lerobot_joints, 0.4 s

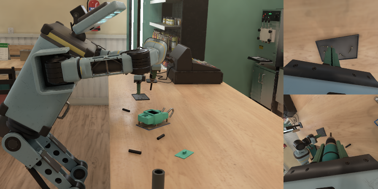R joints 127 5 -87 78 -71 57 -111, 523 163 239, 0 64 -77, 1 -77 -64, 37. L joints 95 77 -73 95 87 -82 1, 469 497 42, 0 -5 -100, 26 96 -5, 2. Torso joints 358. Base. Camera 294 -1575 578, 9 96 -26, 100 -9 2
{"right_j1.pos": 127.3, "right_j2.pos": 5.4, "right_j3.pos": -87.1, "right_j4.pos": 78.0, "right_j5.pos": -71.3, "right_j6.pos": 56.8, "right_j7.pos": -110.6, "right_grip.pos": 34, "left_j1.pos": 94.7, "left_j2.pos": 76.9, "left_j3.pos": -72.5, "left_j4.pos": 94.6, "left_j5.pos": 86.8, "left_j6.pos": -81.9, "left_j7.pos": 1.4, "left_grip.pos": 2, "t1.pos": 357.9, "forward.pos": 0.0, "left.pos": 0.0, "turn_left.pos": 0.0}

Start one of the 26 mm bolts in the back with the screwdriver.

{"right_j1.pos": 127.3, "right_j2.pos": 5.6, "right_j3.pos": -87.1, "right_j4.pos": 78.1, "right_j5.pos": -71.3, "right_j6.pos": 56.8, "right_j7.pos": -110.6, "right_grip.pos": 0, "left_j1.pos": 93.7, "left_j2.pos": 74.0, "left_j3.pos": -68.7, "left_j4.pos": 94.0, "left_j5.pos": 98.3, "left_j6.pos": -81.2, "left_j7.pos": 34.1, "left_grip.pos": 0, "t1.pos": 357.9, "forward.pos": 0.0, "left.pos": -0.1, "turn_left.pos": 0.0}
